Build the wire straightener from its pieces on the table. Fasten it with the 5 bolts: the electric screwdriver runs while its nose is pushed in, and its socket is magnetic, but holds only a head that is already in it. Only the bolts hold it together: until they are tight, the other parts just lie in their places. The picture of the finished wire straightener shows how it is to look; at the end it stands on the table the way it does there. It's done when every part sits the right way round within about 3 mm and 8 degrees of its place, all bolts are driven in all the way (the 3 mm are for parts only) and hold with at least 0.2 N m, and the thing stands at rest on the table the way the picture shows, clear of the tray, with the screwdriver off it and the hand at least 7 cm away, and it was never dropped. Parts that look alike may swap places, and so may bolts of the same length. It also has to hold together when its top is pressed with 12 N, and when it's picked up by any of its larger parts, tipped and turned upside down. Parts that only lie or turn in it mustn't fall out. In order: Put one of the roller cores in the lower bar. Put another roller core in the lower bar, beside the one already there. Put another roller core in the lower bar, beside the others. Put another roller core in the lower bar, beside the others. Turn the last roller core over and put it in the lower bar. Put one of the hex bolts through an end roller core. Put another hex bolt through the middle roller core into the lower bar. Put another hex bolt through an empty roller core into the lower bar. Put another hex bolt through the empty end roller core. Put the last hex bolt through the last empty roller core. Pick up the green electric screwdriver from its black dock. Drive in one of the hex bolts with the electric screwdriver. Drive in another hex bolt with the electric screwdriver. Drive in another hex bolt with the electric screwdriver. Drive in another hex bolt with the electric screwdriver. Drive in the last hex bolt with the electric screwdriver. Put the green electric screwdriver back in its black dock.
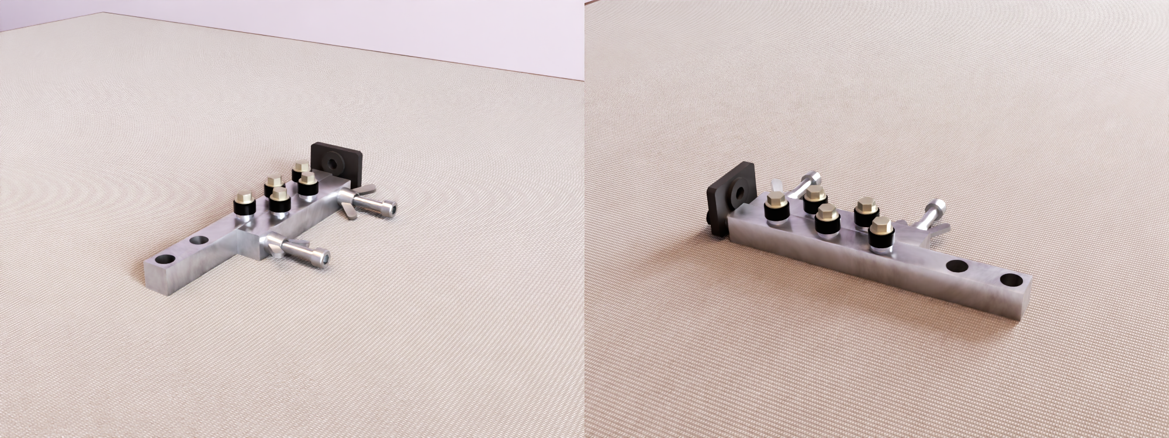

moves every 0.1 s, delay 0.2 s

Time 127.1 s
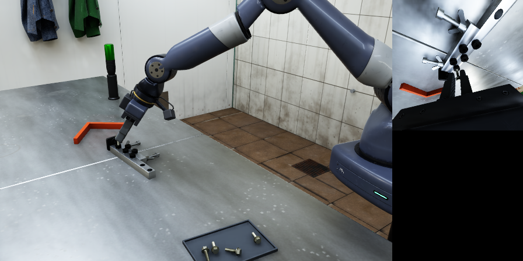C522 R445599480447585502492497400013e546502467

R502503500
R502504500
R502504501
R501504500
R501502500
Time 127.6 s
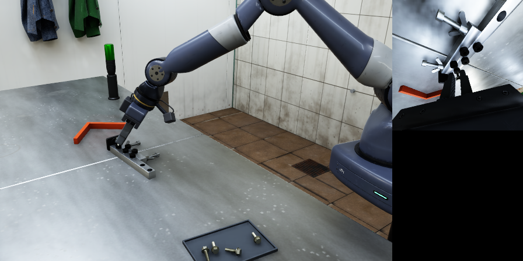C522 R445601480447585502492497400013e545503467

R501501500
R501501500
hold
hold
hold
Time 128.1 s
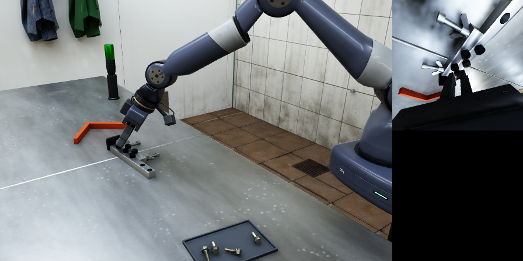C522 R445603481447585502492497400013e545504468

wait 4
R501500501
hold
R501501499
hold
R503500499
R503500500
R503501501
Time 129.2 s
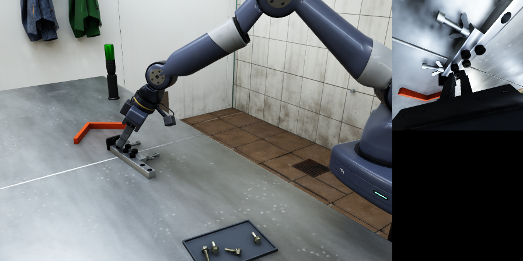C522 R445603481447585502492498400013e544504468

R502501501
R501501501
hold
R500501500
hold
